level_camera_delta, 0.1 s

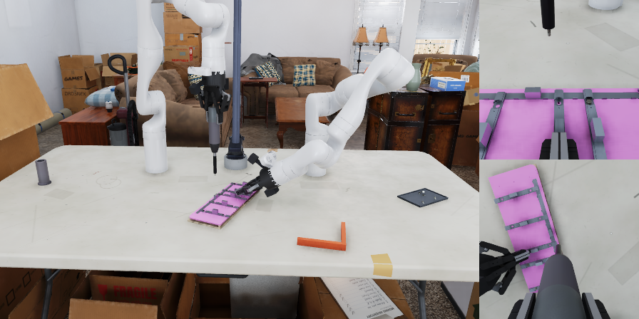R -82 287 1252, 0 100 1, -75 -1 66, 38. L 10 538 1218, -76 54 36, 43 0 90, 0. Camera 585, 0 33 94, 100 0 0

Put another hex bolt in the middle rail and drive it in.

R522516501500500500490 L500500500
